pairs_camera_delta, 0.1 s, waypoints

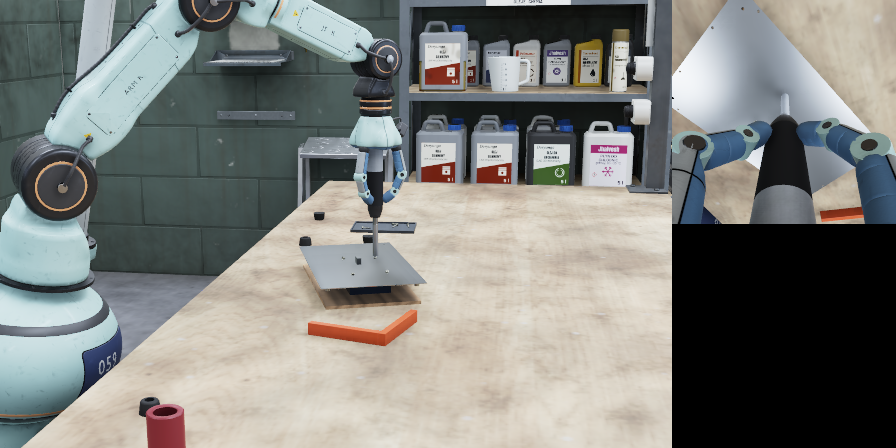R 73 -54 1773, 1 98 19, 42 17 -89, 24, tips 0 -19 146, 16 10 146, -18 11 146. Base. Camera 1244, -1 -98 -21

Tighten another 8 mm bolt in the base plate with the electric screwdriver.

position x=-4 y=+0 z=+1 rotation rx=+0.5 ry=+0.0 rz=+0.2 grip=-15 thumb thumb_x=-3 thumb_y=+27 thumb_z=-15 index index_x=-28 index_y=-17 index_z=-20 middle middle_x=+35 middle_y=-24 middle_z=-30 | base forward=+0 left=+0 turn_left=+0.0
